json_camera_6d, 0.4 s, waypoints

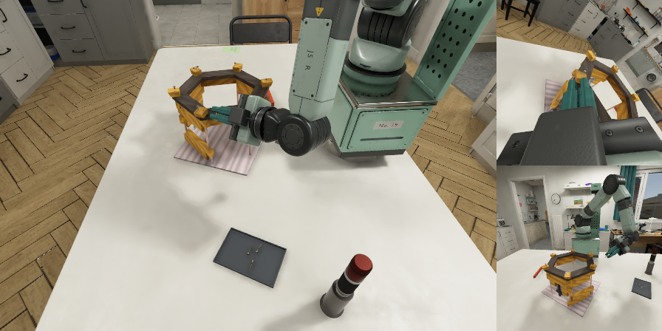R -68 -118 588, -75 -27 61, 27 -96 -9, 6. Camera 584, -1 -70 -72
{"arm": {"position": [-0.068, -0.118, 0.588], "rotation": [-0.610, -0.094, -0.787, 0.267, -0.959, -0.093], "gripper": 0.006}}

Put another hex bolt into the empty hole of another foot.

{"arm": {"position": [-0.091, -0.153, 0.602], "rotation": [-0.446, -0.478, -0.757, 0.589, -0.794, 0.154], "gripper": 0.000}}
